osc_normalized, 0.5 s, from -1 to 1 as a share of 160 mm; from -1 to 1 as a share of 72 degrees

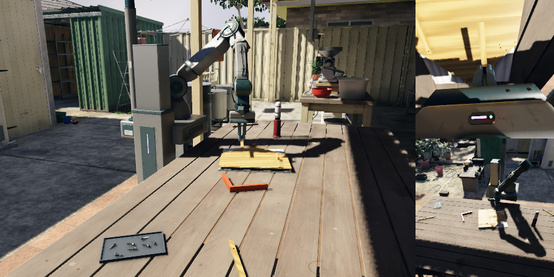R -33 -388 82, 1 0 -100, -36 93 0, 7. Base. Camera -1369 -845 451, 88 41 -25, 42 -91 -1

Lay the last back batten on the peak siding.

[-0.630, 0.023, 0.009, 0.006, 0.000, -0.023, 1.00, 0.000, 0.000, 0.000]
